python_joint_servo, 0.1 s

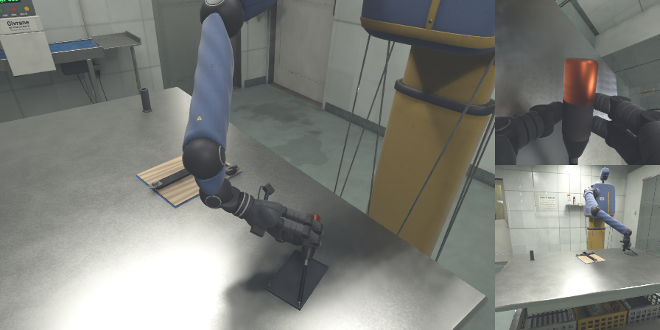R joints 63 11 -107 60 -60 47 25, 601 126 73, -67 54 -51, -6 65 76, 27, tips 0 -25 176, 15 24 178, -15 24 177. Torso joints 947. Base. Camera 1064 523 669, -48 -69 -54, -82 57 0
arm.servo_j([1.105, 0.190, -1.866, 1.046, -1.054, 0.812, 0.440])
arm.gripper.move(0.027)
arm.move_thumb(0.000, -0.025, 0.176)
arm.move_index(0.015, 0.024, 0.178)
arm.move_middle(-0.015, 0.024, 0.177)
torso.move(0.947)
base.move(0.000, 0.000, 0.000)

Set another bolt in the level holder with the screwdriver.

arm.servo_j([1.129, 0.181, -1.879, 1.080, -1.064, 0.747, 0.459])
arm.gripper.move(0.012)
arm.move_thumb(0.000, -0.005, 0.169)
arm.move_index(0.015, 0.008, 0.172)
arm.move_middle(-0.015, 0.008, 0.172)
